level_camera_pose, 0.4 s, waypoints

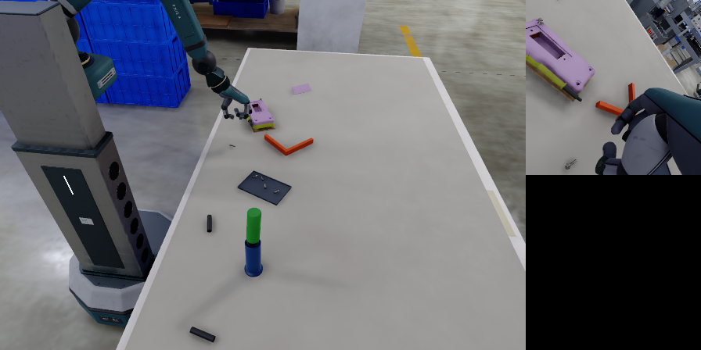R -94 684 1071, -10 99 -10, 98 12 15, 6, tips 18 32 106, 18 62 108, 6 43 74. Base. Camera 1551, 0 66 75, 100 0 0
R476671518490599490598512515006t500500500i500500500m500500500 B500500500

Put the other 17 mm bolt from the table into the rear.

R472684504489599489598512514006i500501500m500500499
